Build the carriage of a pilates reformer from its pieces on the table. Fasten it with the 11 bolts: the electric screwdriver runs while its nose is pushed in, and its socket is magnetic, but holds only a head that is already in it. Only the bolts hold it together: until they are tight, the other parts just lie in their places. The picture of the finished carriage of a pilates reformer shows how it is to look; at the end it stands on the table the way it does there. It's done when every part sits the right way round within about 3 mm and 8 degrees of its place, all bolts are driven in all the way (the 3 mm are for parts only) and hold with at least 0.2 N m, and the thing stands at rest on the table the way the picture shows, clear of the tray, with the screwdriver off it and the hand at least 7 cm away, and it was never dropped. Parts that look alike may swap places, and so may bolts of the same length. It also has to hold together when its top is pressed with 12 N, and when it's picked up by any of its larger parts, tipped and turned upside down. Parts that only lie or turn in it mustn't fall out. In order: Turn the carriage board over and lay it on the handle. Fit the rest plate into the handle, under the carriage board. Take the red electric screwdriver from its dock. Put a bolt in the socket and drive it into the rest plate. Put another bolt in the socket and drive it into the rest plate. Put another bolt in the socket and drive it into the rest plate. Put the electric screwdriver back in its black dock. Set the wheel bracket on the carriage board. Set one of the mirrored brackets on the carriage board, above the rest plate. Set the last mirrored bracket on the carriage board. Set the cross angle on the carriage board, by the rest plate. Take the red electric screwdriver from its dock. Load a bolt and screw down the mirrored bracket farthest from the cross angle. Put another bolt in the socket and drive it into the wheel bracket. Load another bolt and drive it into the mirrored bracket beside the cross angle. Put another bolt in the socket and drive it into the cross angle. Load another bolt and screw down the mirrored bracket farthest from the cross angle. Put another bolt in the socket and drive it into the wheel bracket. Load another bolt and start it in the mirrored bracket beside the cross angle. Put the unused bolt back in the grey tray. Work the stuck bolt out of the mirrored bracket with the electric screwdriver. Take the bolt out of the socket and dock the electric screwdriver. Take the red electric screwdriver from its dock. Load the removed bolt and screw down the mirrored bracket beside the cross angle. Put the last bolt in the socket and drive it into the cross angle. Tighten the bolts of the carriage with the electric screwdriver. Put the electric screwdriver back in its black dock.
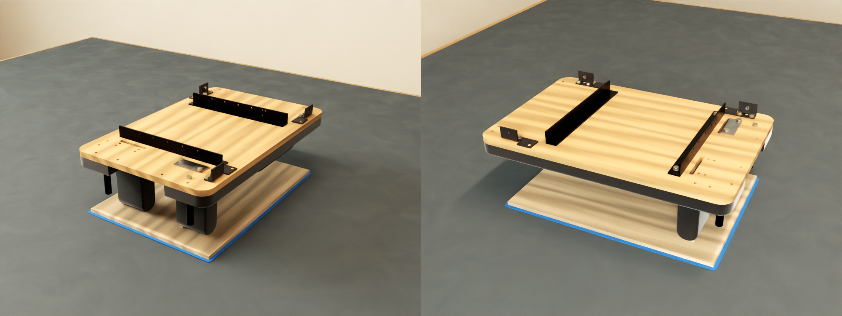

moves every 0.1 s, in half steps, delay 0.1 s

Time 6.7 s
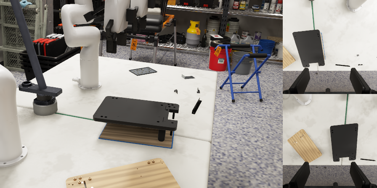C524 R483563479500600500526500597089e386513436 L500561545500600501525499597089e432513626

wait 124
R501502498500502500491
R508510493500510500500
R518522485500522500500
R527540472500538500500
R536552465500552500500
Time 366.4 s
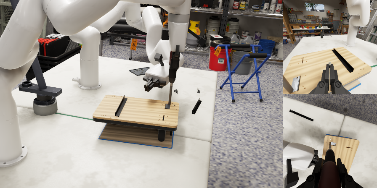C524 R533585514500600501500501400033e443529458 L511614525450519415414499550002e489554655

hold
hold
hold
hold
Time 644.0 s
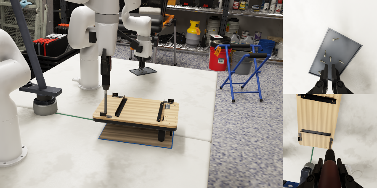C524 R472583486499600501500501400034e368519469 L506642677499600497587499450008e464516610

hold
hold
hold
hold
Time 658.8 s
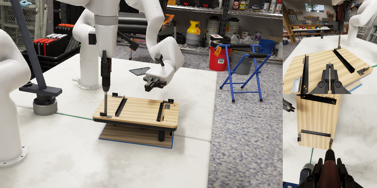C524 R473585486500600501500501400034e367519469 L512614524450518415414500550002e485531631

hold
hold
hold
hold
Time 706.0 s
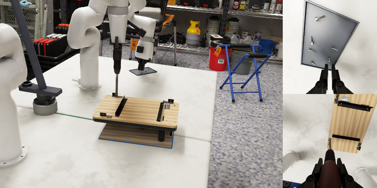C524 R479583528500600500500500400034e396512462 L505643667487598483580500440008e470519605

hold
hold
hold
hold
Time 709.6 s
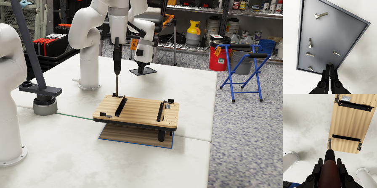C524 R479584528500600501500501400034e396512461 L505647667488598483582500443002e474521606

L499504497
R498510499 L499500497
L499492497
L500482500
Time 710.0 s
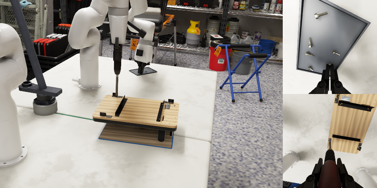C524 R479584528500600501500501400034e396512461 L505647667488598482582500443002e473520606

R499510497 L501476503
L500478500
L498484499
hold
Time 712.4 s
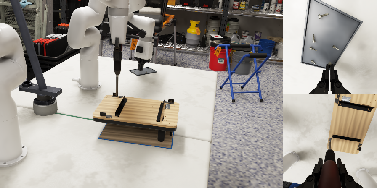C524 R479584528501600501500501400034e396512461 L505642667488598482582500443002e469518606

hold
hold
hold
hold
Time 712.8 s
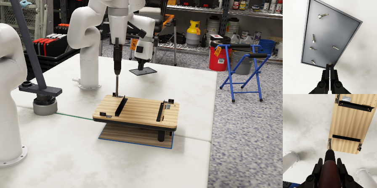C524 R479584528501600501500501400034e396512461 L505642667488598482582500443002e469518606

R498512496 L503494499
R498514499 L504486498500502500500
R498516499 L508476491501512498500
L509472480503522499500
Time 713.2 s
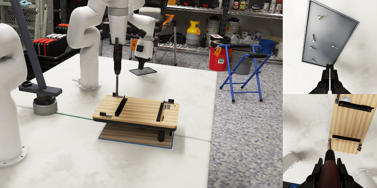C524 R479584528501600501500501400034e396512461 L505640666488598483580499440002e466517605

L514474464504538498500e453486482
L518478448505554496500
R497518498 L520482436506568494500
R497516498501500503500 L523486431505574491500
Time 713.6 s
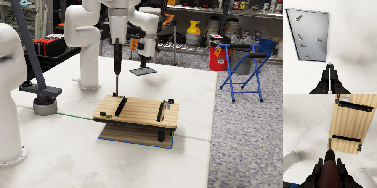C524 R480585528501600501500501400034e396512461 L509635656487599492552500415002e456515598

L525490427502578492500
L526490423500580491500
L525488424500580488500
L525486424498580487500
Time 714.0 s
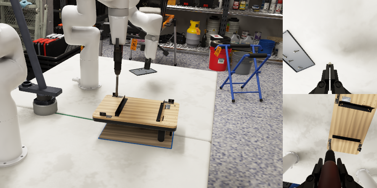C524 R480585528501600501500501400034e396512461 L515632641492600500498500400002e448516586

R494516499 L524488422497580489500
L525490420496580491500
L524494422495580493500
L527492424492580493500
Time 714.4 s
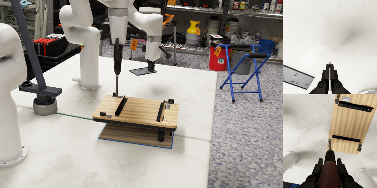C524 R479585528501600501500501400034e396512461 L520630625499600500443500418002e439517583

L527492424491580492500e484488532
R497516498 L530490423490580494500
L526490423489580496500
R497516498 L524488422489578496500
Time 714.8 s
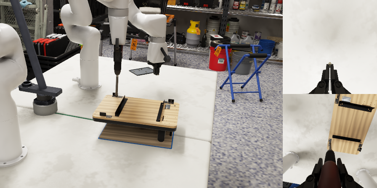C524 R480585528501600501500501400034e396512461 L526628609502600493407499464002e437514589

L520488420486574497500
L515488417484568500500
R495518497 L503486410476558502500
L493480404469546506500
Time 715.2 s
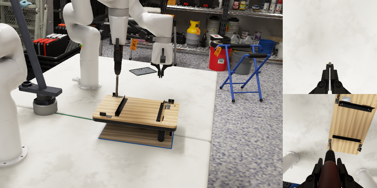C524 R480585528501600501500501400034e396512461 L529625591497598481401499513002e440513596

L482480402463532509500e516494532
R500498500500500500500 L500500500500500500500
hold
hold
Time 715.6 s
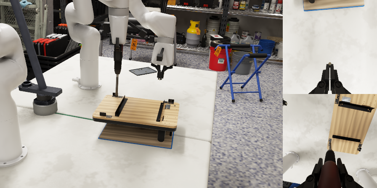C524 R480584528501600501500501400034e396512461 L529624586494597475402499521002e441512598

hold
hold
hold
hold
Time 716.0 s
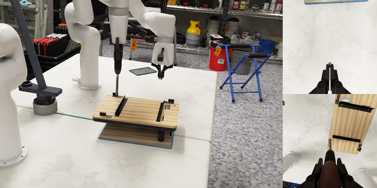C524 R480584528501600501500501400034e396512461 L529624586494597476402499521002e440513598

hold
R496510500
R496512500
hold
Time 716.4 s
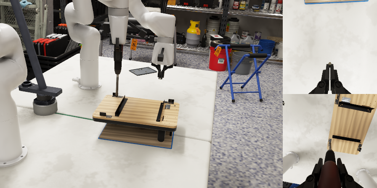C524 R480584528502600501500501400034e395512462 L529624586494597476402499521002e440513598

hold
R497508498
hold
hold
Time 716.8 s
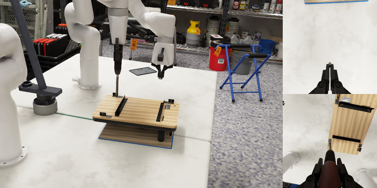C524 R480584528502600501500501400034e395512462 L529624586494597476402499521002e440513598

hold
hold
hold
hold
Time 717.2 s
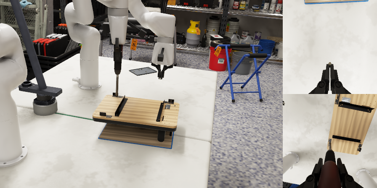C524 R480584528502600501500501400034e395512462 L529624586494597476402499521002e440513598

hold
hold
hold
hold
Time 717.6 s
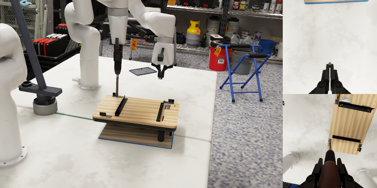C524 R480584528502600501500501400034e395512462 L529624586494597476402499521002e440513598

hold
hold
hold
hold
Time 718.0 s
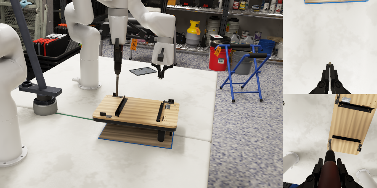C524 R480584528502600501500501400034e395512462 L529624586494597476402499521002e440513598

hold
hold
hold
hold
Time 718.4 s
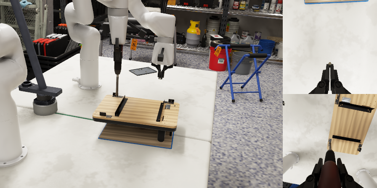C524 R480584528502600501500501400034e395512462 L529624586494597476402499521002e440513598

hold
hold
hold
hold
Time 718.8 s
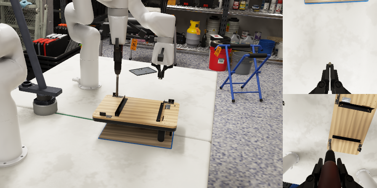C524 R480584528502600501500501400034e395512462 L529624586494597476402499521002e440513598

hold
hold
hold
hold
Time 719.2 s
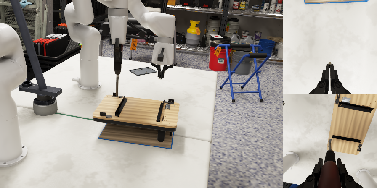C524 R480584528502600501500501400034e395512462 L529624586494597476402499521002e440513598

hold
hold
hold
hold
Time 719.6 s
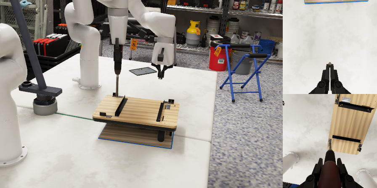C524 R480584528502600501500501400034e395512462 L529624586494597476402499521002e440513598

hold
hold
hold
hold
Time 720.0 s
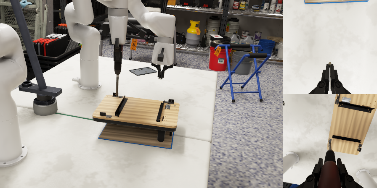C524 R480584528502600501500501400034e395512462 L529624586494597476402499521002e440513598

hold
hold
hold
hold
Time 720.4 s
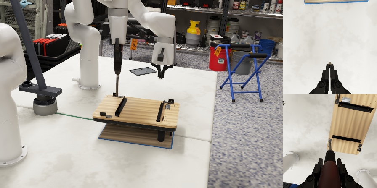C524 R480584528502600501500501400034e395512462 L529624586494597476402499521002e440513598

hold
hold
hold
hold
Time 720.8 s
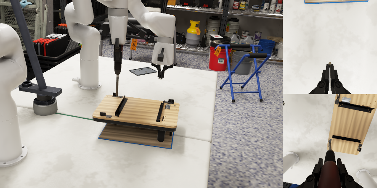C524 R480584528502600501500501400034e395512462 L529624586494597476402499521002e440513598

R498510499
R498514499
R498518499
R497520498
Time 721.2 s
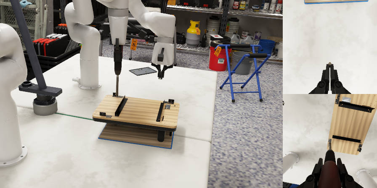C524 R480585528501600501500501400034e396512461 L529624586494597476402499521002e440513598

R497522498
hold
hold
R497522498
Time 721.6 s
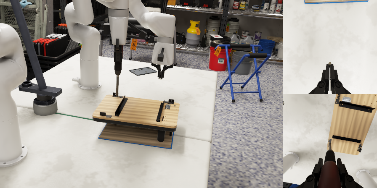C524 R480585528501600501500501400034e396512461 L529624586494597476402499521002e440513598

hold
hold
R494522499
hold
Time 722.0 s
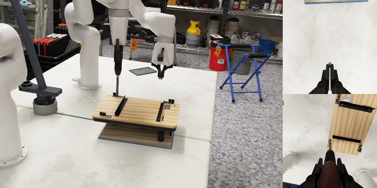C524 R480585528501600501500501400034e396512461 L529624586494597476402499521002e440513598

hold
hold
R495522497
hold
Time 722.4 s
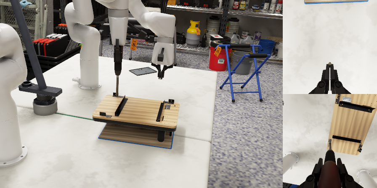C524 R480585528502600501500501400034e396512461 L529624586494597476402499521002e440513598

hold
hold
hold
hold
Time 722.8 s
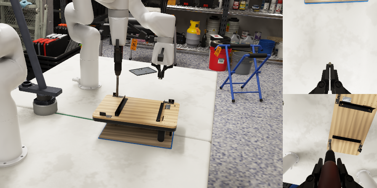C524 R480586528502600501500501400034e396512461 L529624586494597476402499521002e440513598

R497522498
hold
hold
R494522499
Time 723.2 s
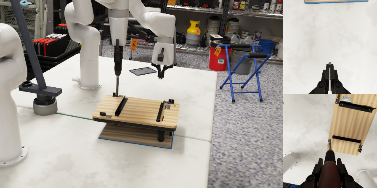C524 R480586528501600501500501400034e396512461 L529624586494597476402499521002e440513598

R494522499
hold
hold
R495516497
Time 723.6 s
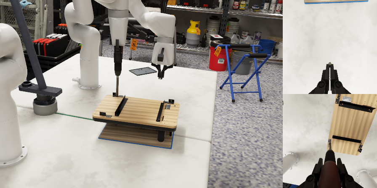C524 R480586528502600501500501400034e396512461 L529624586494597476402499521002e440513598

R495510497
R497502498
R496498500
R497500501
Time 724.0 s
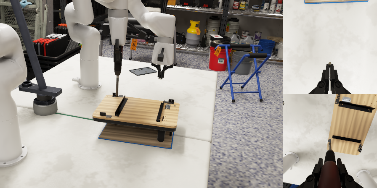C524 R480585528502600501500501400034e395512462 L529624586494597476402499521002e440513598

hold
hold
hold
hold
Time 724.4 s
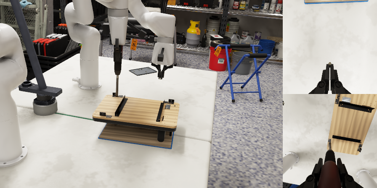C524 R480585528502600501500501400034e395512462 L529624586494597476402499521002e440513598

hold
hold
hold
hold
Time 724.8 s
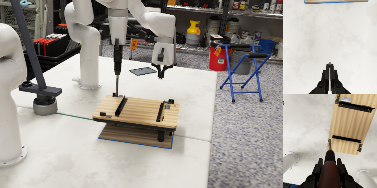C524 R480585528502600501500501400034e395512462 L529624586494597476402499521002e440513598

hold
hold
hold
hold
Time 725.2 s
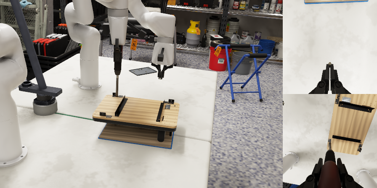C524 R480585528502600501500501400034e395512462 L529624586494597476402499521002e440513598

hold
hold
hold
hold
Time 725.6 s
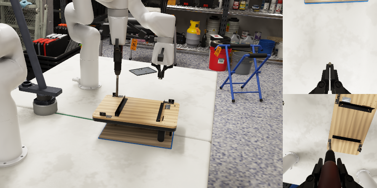C524 R480585528502600501500501400034e395512462 L529624586494597476402499521002e440513598

hold
hold
hold
hold
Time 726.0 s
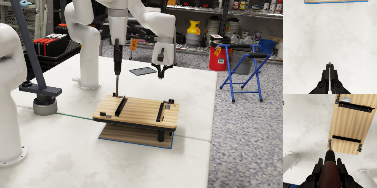C524 R480585528502600501500501400034e395512462 L529624586494597476402499521002e440513598

hold
hold
hold
hold
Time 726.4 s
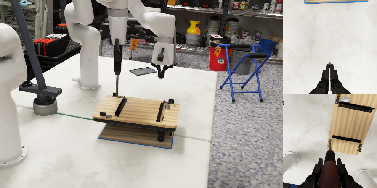C524 R480585528502600501500501400034e395512462 L529624586494597476402499521002e440513598

hold
R498502499
hold
hold
